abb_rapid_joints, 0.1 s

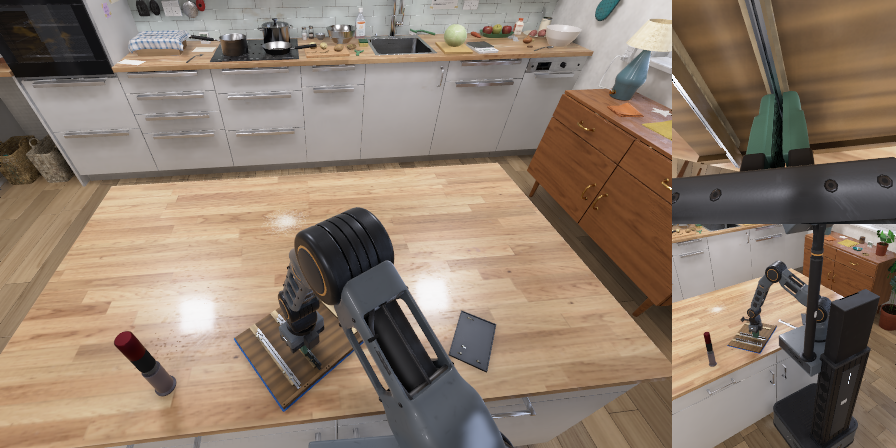R joints -30 52 106 1 22 -8, 430 214 39, -1 0 -100, 60 -80 -1, 4. Torso joints 555. Base. Camera 23 161 829, 73 -5 -68, -7 -100 0
MoveAbsJ [-29.9,51.8,106.0,1.0,22.2,-8.1], vmax, fine, tool0;
g_MoveTo 4.2;
Set_torso [555.4];
Set_base [0.0,0.0,0.0];

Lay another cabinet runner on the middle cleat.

MoveAbsJ [-29.8,52.3,105.6,1.0,22.2,-8.3], vmax, fine, tool0;
g_MoveTo 0.0;
